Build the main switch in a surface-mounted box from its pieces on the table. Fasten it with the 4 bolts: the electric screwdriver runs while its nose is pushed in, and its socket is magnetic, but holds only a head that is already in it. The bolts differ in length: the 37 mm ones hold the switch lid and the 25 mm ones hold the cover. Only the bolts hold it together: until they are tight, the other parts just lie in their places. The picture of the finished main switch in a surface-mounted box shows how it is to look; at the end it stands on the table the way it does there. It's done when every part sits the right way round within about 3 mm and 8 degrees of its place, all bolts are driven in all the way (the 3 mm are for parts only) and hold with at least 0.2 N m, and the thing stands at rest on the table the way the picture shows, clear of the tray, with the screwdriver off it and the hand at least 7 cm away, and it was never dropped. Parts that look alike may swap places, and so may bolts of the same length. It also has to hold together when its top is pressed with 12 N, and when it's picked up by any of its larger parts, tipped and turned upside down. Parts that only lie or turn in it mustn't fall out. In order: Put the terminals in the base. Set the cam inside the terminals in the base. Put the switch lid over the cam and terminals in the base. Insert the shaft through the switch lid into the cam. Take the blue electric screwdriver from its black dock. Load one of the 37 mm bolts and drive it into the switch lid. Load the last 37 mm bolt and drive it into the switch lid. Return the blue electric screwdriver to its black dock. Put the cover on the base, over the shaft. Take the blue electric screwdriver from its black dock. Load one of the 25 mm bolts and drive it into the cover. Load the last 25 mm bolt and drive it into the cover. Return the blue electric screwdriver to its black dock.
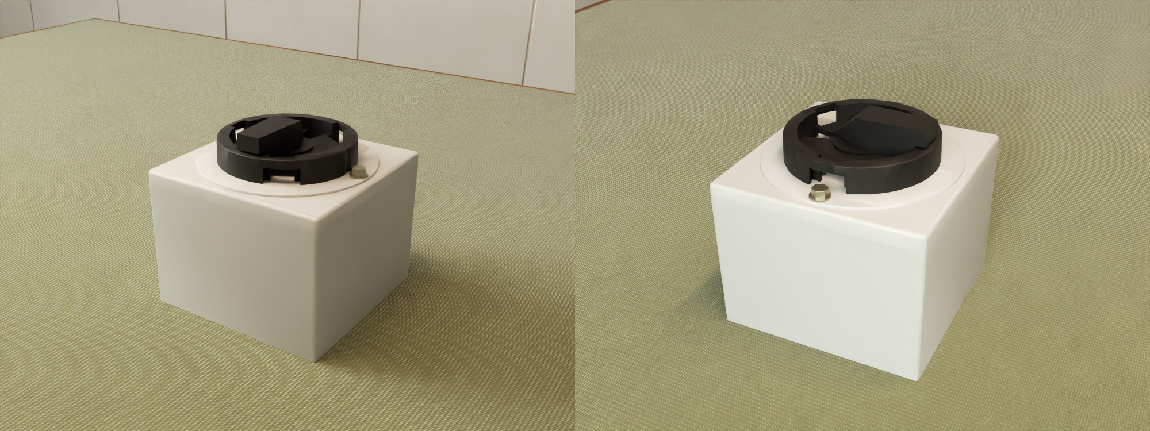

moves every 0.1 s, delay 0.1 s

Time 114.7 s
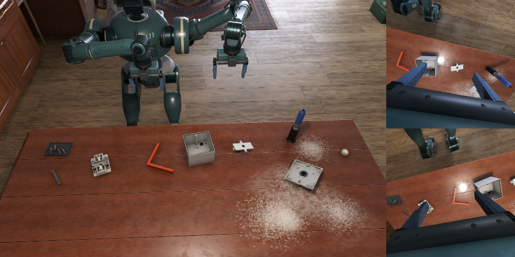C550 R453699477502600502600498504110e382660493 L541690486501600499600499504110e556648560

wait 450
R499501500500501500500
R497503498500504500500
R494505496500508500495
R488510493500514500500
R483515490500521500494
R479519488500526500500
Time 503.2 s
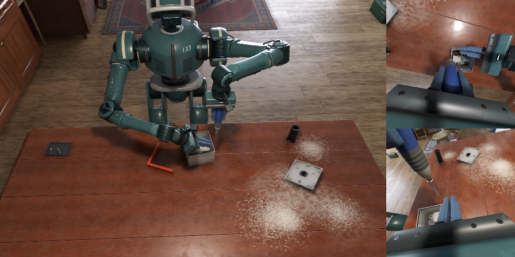C550 R522734430582555516520499402003e414714459 L529705442499600500400499495029e588659487

B500535500
B500537500
B500537500
B500538499
B500538499
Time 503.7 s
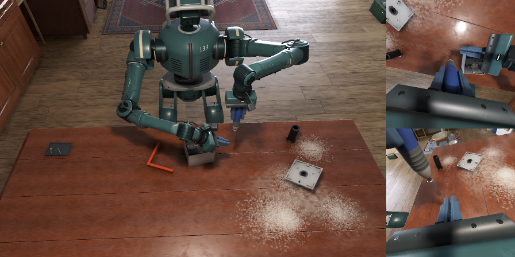C550 R542734432582555516520499402003e434714461 L548705443499600500400499495029e608659488

B499538500
B499538500
B500537500
B500536500
B500535500
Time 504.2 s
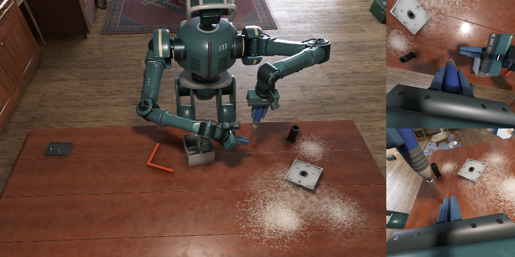C550 R562734433582555516520499402003e455714462 L569705445499600500400499495029e629659489

B500533500
B500531500
B500528500
B500526500
B500524500
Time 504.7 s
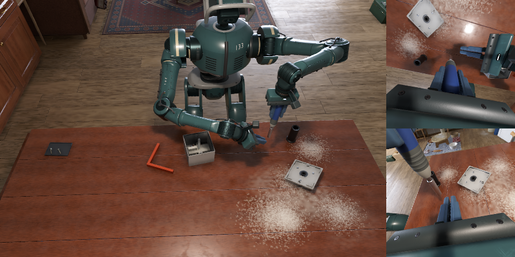C550 R580734434582555516520499402003e473714463 L587705446499600500400499495029e647659491

B500521500
B500517500
B500514500
B500511500
B500508500
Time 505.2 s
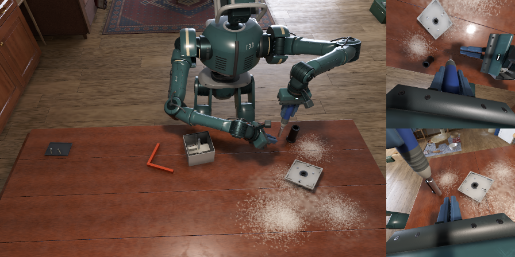C550 R591734435582555516520499402003e484714464 L598705446499600500400499495029e658659491

B500505500
hold
hold
hold
hold
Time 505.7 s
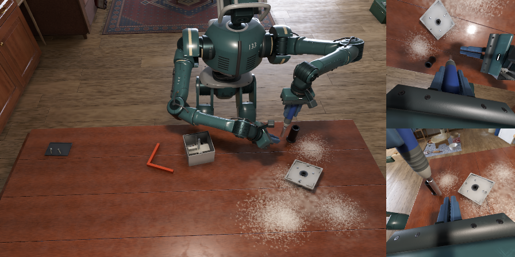C550 R593734435582555516520499402003e486714464 L600705446499600500400499495029e660659491

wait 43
L501499501500499500500
L505499504500496500500
L510500510500491500500
L518500517500484500500
L525500522500478500500
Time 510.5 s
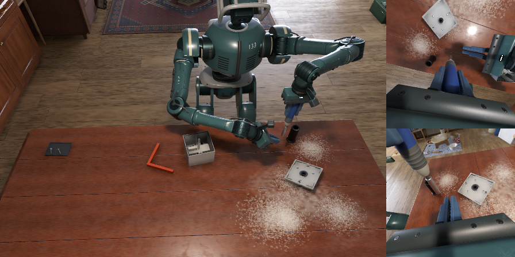C550 R593734435582555516520499402003e486714464 L602705448499600500401499488029e662659494

L530500527501473500500
L533501530501470500500
L533501531500470500500
L530505527500473499500
L522514519501481499500
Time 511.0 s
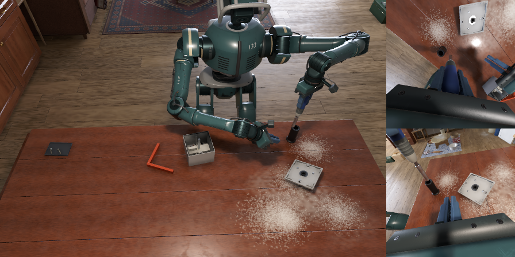C550 R594734435582555516520499402003e486714464 L618706463498600500419499441029e676664511

L514523512501488500500
L506528505e506510509
L501531501
L499531500
L500531500
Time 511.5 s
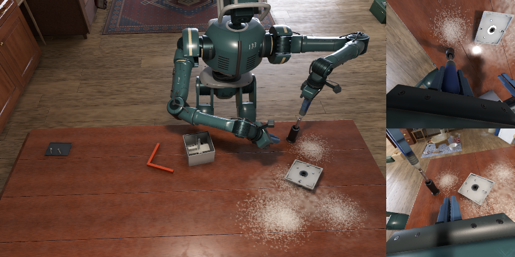C550 R593734435582555516520499402003e486714464 L625719469499600500433499426029e681670519

L500529500
L500526500
L500519500
L500511501
hold
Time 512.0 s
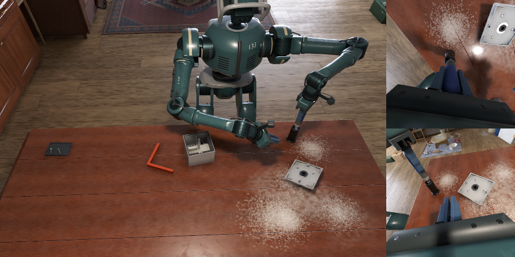C550 R594734435582555516520499402003e486714464 L625734469499600500433499426029e682675518

L500500500
hold
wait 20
L500500500
L500502500
L500503501
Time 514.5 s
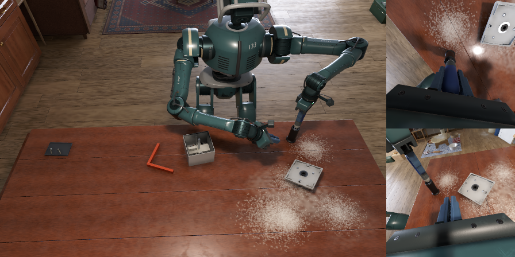C550 R593734435582555516520499402003e486714464 L625735469499600500432499426029e682676518

L500503501
L500504501
L500504500
L500504500
L500504500
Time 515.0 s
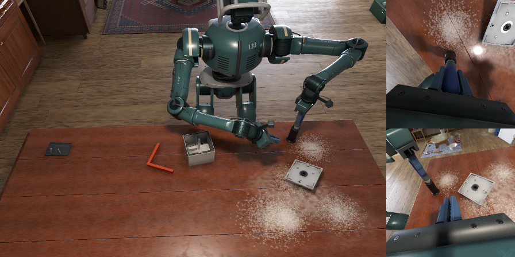C550 R594734435582555516520499402003e486714464 L625738469499600500432499426029e682677518

L500504500
L500503500
L500502499
hold
hold
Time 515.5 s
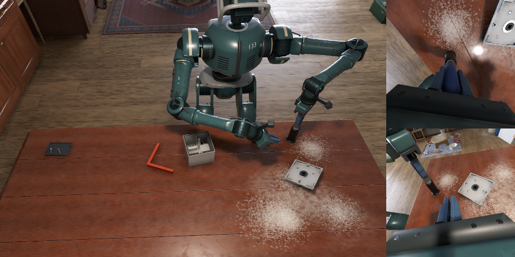C550 R593734435582555516520499402003e486714464 L625740469499600501432500426029e682677518

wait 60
L500501499499500500517
hold
hold
hold
hold
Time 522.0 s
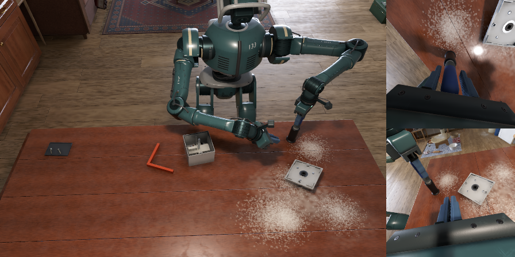C550 R593734435582555516520499402003e486714464 L625740469499600500432500426046e682677518

L500496500
L500491500e500494501
L500482500
L500473500
L499466500
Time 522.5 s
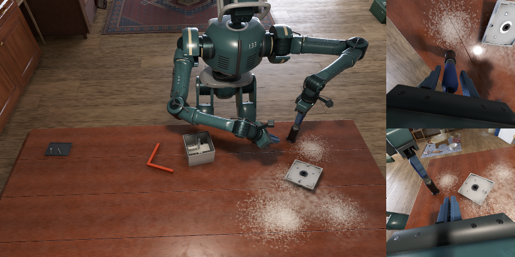C550 R593734435582555516520499402003e486713464 L625736469499600500432499426046e682675518

L499461499500500500503
L500469494500499499500
L502483486499499498492
L503505475498498497500e492493486
L504523468497497495494
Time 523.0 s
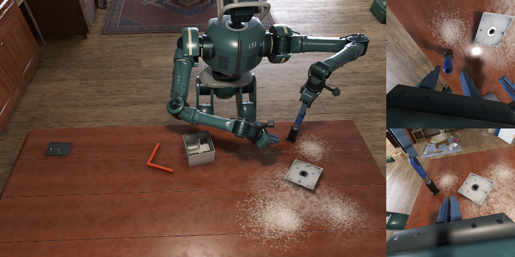C550 R593734435582555516520499402003e486714464 L625720466500600499433499426044e680671517

L503531464496497495500
L503533465496497495497
L503534464495497495500
L503534463495497495497
L504534463495497495500
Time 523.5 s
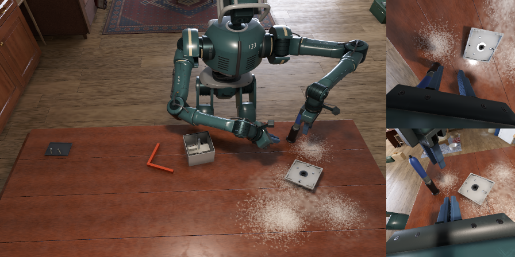C550 R593734435582555516520499402003e486714464 L627735447510599493437501422035e674671504

L504533464495497496500e483508475
L504533469496498496500
L504532475497498497500
L505531482497499498500
L505528488498500499503
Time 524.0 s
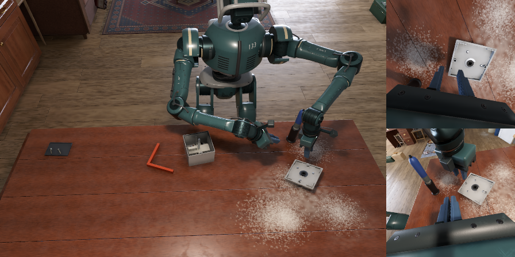C550 R593734435582555516520499402003e486714464 L629753429518598488442501419032e666677491

L504522493
L503515497499500500496
L502507499
L501502500
hold
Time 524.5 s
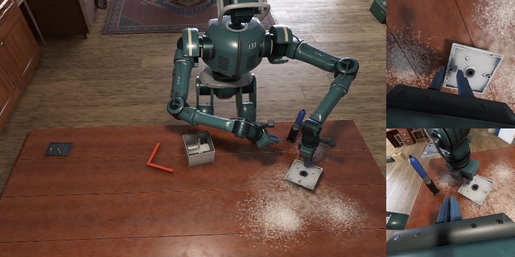C550 R593734435582555516520499402003e486714464 L631764425519597486442500419030e664682488

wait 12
L500501500
L501504500
L502508499
L503511498
L503510499
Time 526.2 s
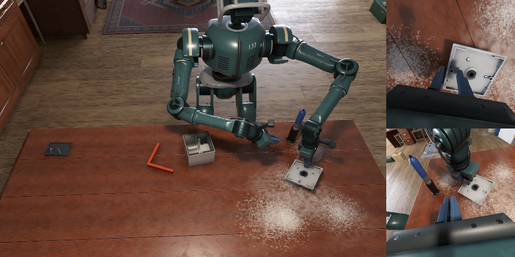C550 R593734435582555516520499402003e486714464 L632766425519597486442499419030e664683488

L502506500
hold
hold
L500501499500500500470
hold
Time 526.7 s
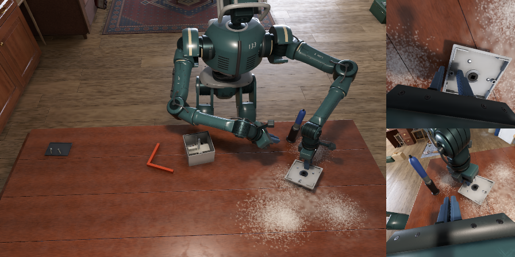C550 R593734435582555516520499402003e486714464 L633768425519597486442499419030e663684488

hold
hold
hold
hold
hold
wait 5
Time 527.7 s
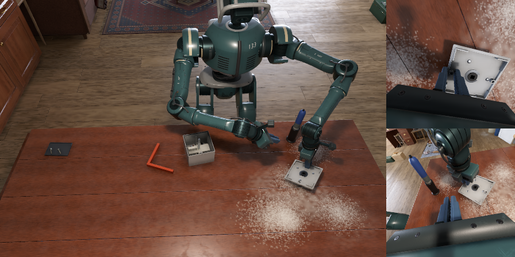C550 R593734435582555516520499402003e486714464 L632768425518597485442499419017e664684488

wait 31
R500500500501500500504 L500501501
R497498501503502499500 L500497501
R494496501506504498509 L500491500
R488493502511508496500 L498480500501501500500
R483489504516511493511 L493471500500503503500e503485505
R478486505520512491500 L483467503501508508500
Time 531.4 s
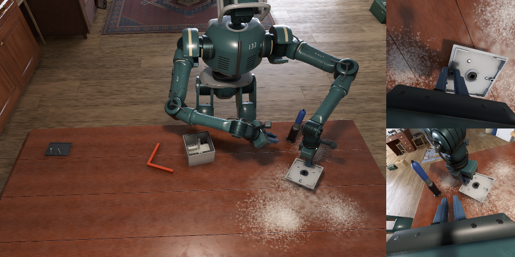C550 R591732436585551516513508401014e482715465 L632764425519597486441500419016e664682489

R477485505524512491513 L474468506501513513500
R477483505525512491500 L467470508500517518500
R476485505526511490514 L462472509499520520500
R475485505527509490500 L459472509498521521500
R475485505526508490514 L460473509496520521500
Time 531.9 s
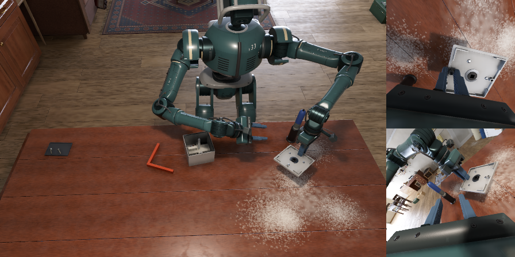C550 R578724438595530512496550413044e467723473 L617747429489598485424482438016e669678495

R475484505526507490500e479506521 L460472510494520521500
R475484505527505489514 L459471511493519522500
R475485505527503489500 L460471510492518522500
R474486505528502489514 L461472511491518521500
R474483505528501489500 L462469511489517522500
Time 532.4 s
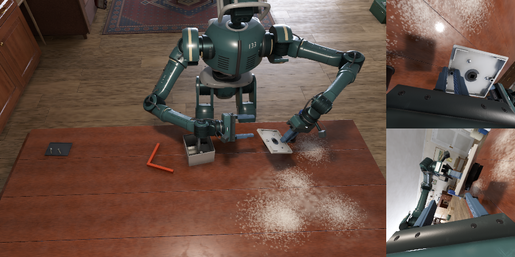C550 R564715441599505510500587450070e455727484 L595731434447584487421445472016e673681499

R474483505527500489513 L461468511488516522500
R474484504527499489500 L461470510487515522500
R475484504527497489512 L462471510486514522500
R479484505525496489500 L467473510487511520500
R486484505521496490504 L475477507489508516500
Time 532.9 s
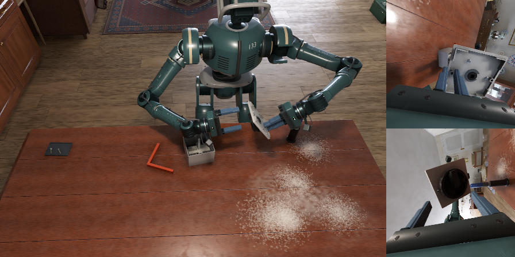C550 R550705443598481507519598502100e447730494 L575714440415553492447416511016e673689499

R500486504514497493500 L483484505492505511500
R512489502507498496500 L489490503495503507500
R514492502503499498500 L495495502498502504500
R511496501
R506499501
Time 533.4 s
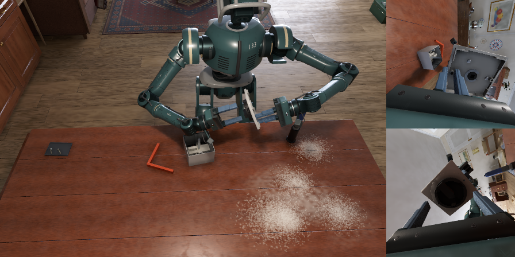C550 R550698445595469505529592526104e447732495 L566706443407535494465410527016e671694498

hold
hold
hold
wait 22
R502499499499499498500
R505499499499499496500
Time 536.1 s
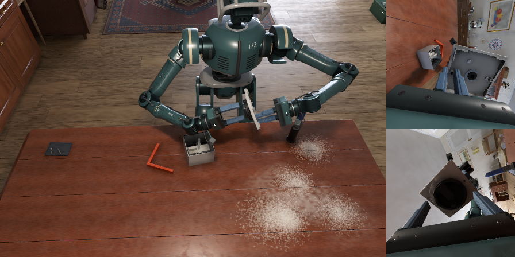C550 R552698445595468505529592526104e448732494 L566707443407535494465410527016e671694498

R510497499500499496500
R513495500500499497500
R514494501
R511495501
R507497501
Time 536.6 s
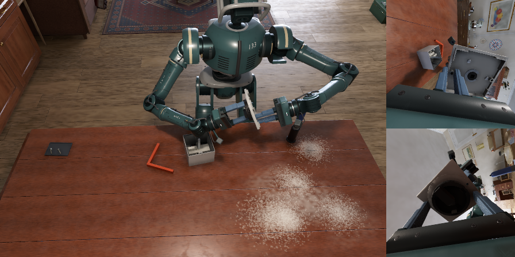C550 R558696445593463507534591526104e454735492 L566707443407535494465410527016e671694498

hold
hold
R500500500500500500460
R500500500500500500460
R500500500500500500460
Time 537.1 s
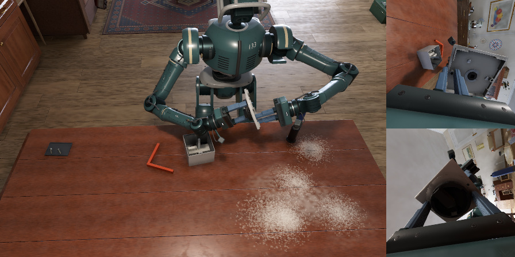C550 R559695445593464507534591526095e455735491 L566707443407535494465410527016e671694498

R499500500500500500460
R499500500500500500490
R500500500500500500490
R500500500500500500490
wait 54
L501500500500500500515
L501500500500500500511
L500500500
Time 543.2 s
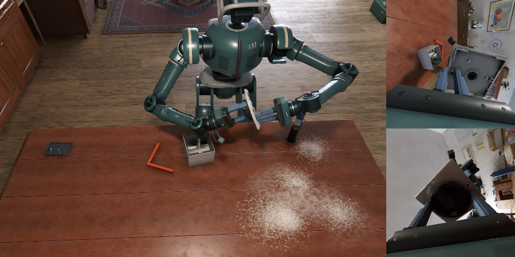C550 R559695445593464507534591526088e455735491 L566707443407535494465410526021e671694498

hold
L501500500
L504499500
L508497501
L514494502
R499500500499501501500 L519492502
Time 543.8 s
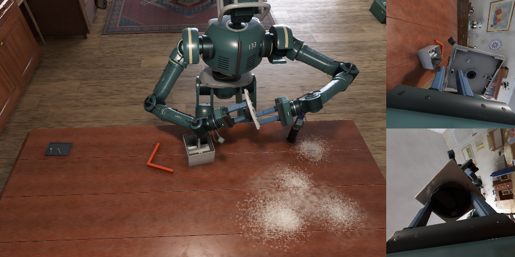C550 R559695445593464507533591526088e455735491 L568706443406535494465410526027e672694499

R498502500498501503500 L521492501
R495505501495501506500 L520493501
R491509502490502511500 L514495501
R488513502486503516500 L508497501
R485516501483503520500 L503499500
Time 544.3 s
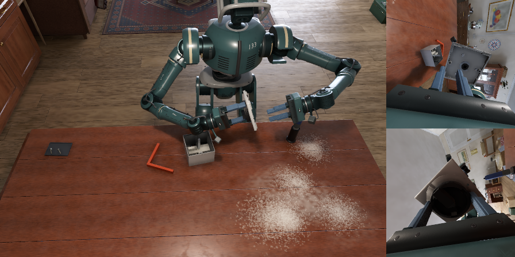C550 R557698446596474507524596517088e450730491 L578702444406535494465410526027e676693505

R483518501481502523500
R482518502481500523500 L500500500
R480518502481499523500
R479518502481497523500
R479518501481495523500
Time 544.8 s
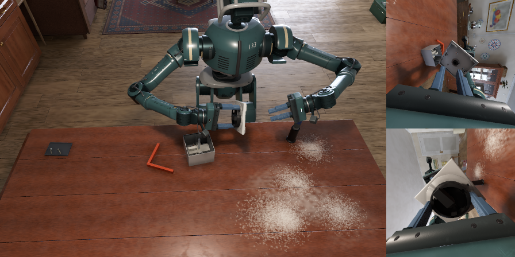C550 R547708446598518507484597481088e438714491 L579702444406535494465410526027e676693505

R480518501482493523500
R479517501483492523500
R478517501483491524500
R477517502484489524500
R477517502486488523500
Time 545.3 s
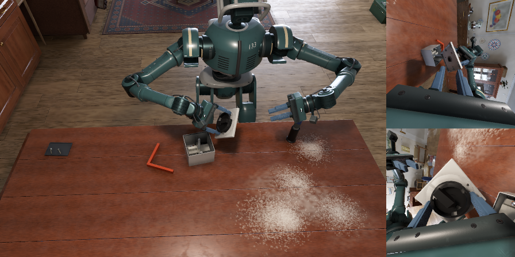C550 R535719447579561504451568446088e435702490 L579702444406535494465410526027e676693505

R477517501487487523500
R476516501488486523500
R476515501489485524500
R476515501490484524500
R476514501492483524500
